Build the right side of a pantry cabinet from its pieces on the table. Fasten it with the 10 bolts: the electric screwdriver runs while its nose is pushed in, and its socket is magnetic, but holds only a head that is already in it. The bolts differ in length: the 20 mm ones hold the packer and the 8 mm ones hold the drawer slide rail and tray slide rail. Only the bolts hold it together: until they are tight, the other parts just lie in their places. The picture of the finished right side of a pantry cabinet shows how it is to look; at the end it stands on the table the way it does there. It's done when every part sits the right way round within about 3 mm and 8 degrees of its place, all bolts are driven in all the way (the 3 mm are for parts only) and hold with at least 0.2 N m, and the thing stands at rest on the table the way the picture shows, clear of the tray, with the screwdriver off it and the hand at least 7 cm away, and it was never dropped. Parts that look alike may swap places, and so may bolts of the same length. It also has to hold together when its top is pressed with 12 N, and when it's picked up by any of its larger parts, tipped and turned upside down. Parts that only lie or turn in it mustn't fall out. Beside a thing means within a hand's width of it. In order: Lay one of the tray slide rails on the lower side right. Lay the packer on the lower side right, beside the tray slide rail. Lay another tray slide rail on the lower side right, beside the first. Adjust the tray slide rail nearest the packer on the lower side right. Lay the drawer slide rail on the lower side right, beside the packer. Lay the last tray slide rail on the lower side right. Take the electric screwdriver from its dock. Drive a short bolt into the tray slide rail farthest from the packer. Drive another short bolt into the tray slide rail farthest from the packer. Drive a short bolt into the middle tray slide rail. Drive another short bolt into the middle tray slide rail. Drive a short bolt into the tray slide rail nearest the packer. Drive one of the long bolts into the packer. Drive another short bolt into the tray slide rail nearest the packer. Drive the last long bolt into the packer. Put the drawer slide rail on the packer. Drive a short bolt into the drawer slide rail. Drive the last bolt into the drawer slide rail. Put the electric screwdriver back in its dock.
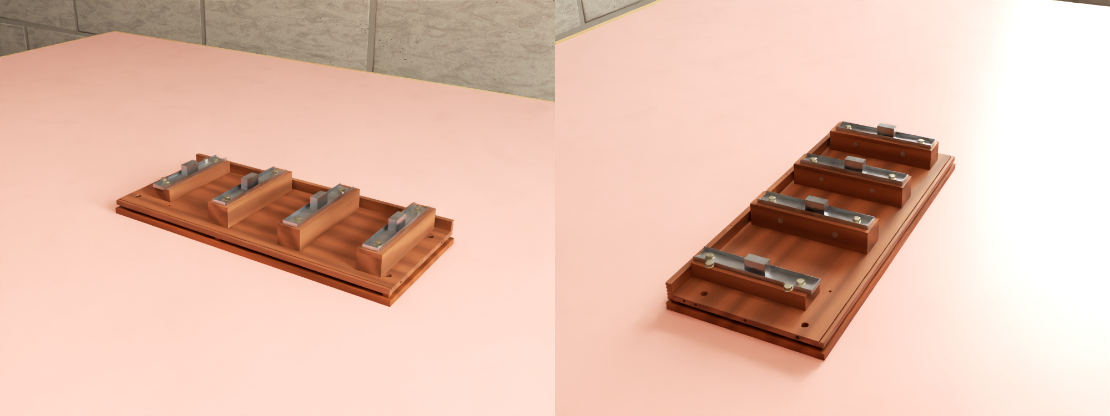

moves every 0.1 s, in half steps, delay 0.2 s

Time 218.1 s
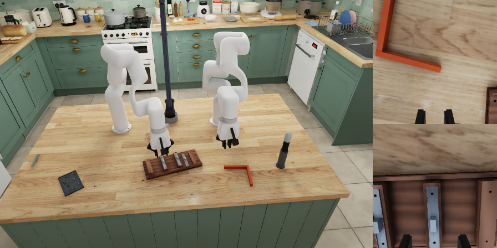C536 R458731497501600499403501475044e411620579 L548718498500600500403500476018e554615597

R398500465
R396502463500504500500
R400502465
R400502465500504502500
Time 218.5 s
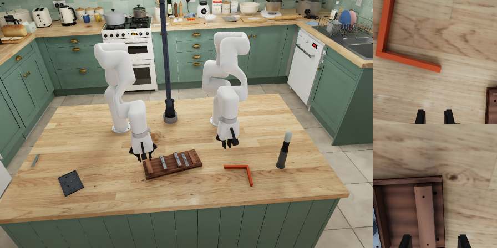C536 R439730490502600499403501476044e406619578 L548718498500600500403500476018e554615597

R400500465500504502500e495502489
R396500463
R394500461500504500500
R396498463500504500500
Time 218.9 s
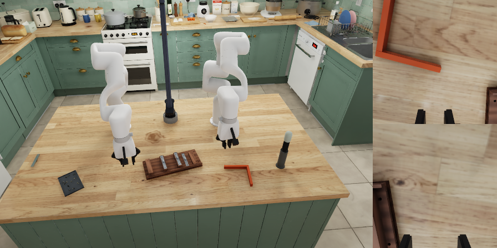C536 R415731482501600500402501479044e403619574 L548718498500600500403500476018e554615597

R393500469
R392496474500504500500
R391496486e497506479
R392496495500504500500
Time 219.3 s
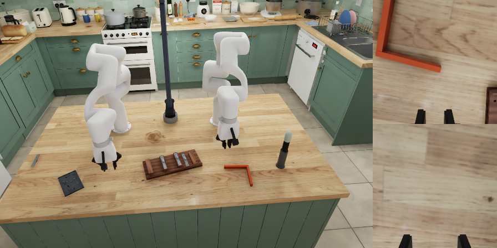C536 R393731475501600500402501481044e403620569 L548718498500600500403500476018e554615597

R391500504
R389502518500504500500
R396500529
R398498540500504502500
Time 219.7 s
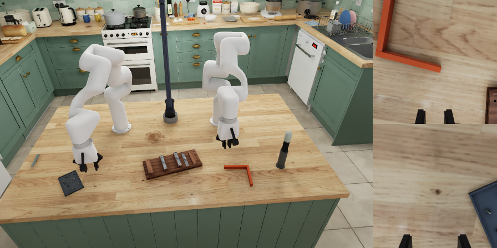C536 R371730476501600500401501483044e400621566 L548718498500600500403500476018e554615597

R398498546e472492513
R402500546500504500500
R400500544
R398498546500504500500
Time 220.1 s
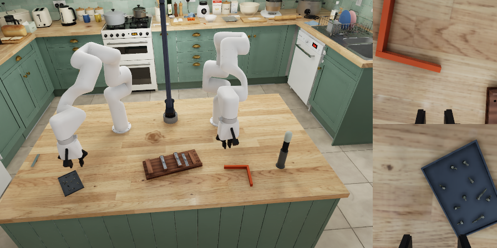C536 R350730484501600500401501485044e394619567 L548718498500600500403500476018e554615597

R405500549
R401498548500504502500
R402500544
R404500540500504502500e492512469
